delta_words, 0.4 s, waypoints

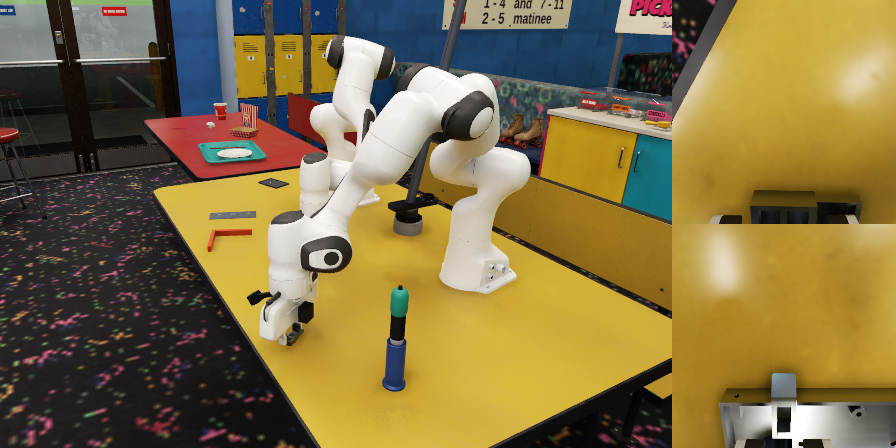R -57 673 1434, -1 100 0, -88 0 -48, 21. L -96 686 999, 0 100 -2, 43 2 90, 46. Camera 711, 0 39 92, 100 -1 0

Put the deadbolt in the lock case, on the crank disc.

R right 0 tipright 1 L down 4 tipaway 0
